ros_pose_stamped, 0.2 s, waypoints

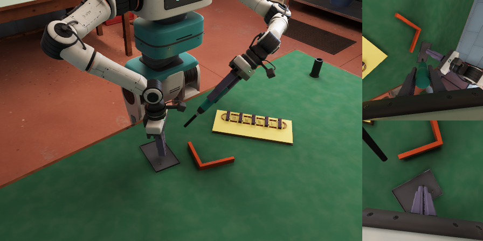R 387 -303 35, 6 6 -100, 67 -74 0, 2. L 420 -100 200, -24 -67 -70, 26 -74 62, 35. Base. Camera 1063 -785 854, -59 50 -63, 63 77 1
right_pose: {position: {x: 0.3868, y: -0.3031, z: 0.0353}, orientation: {x: -0.932, y: -0.360, z: -0.039, w: 0.018}}
right_gripper: {position: 0.0018}
left_pose: {position: {x: 0.4202, y: -0.0998, z: 0.1995}, orientation: {x: 0.919, y: 0.080, z: -0.163, w: 0.349}}
left_gripper: {position: 0.0346}
base: {forward: 0.0000, left: 0.0000, turn_left: 0.000}

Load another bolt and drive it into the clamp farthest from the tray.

right_pose: {position: {x: 0.3750, y: -0.2826, z: 0.0551}, orientation: {x: -0.878, y: -0.455, z: -0.130, w: 0.072}}
right_gripper: {position: 0.0032}
left_pose: {position: {x: 0.4140, y: -0.1154, z: 0.2003}, orientation: {x: 0.919, y: 0.080, z: -0.163, w: 0.350}}
left_gripper: {position: 0.0242}
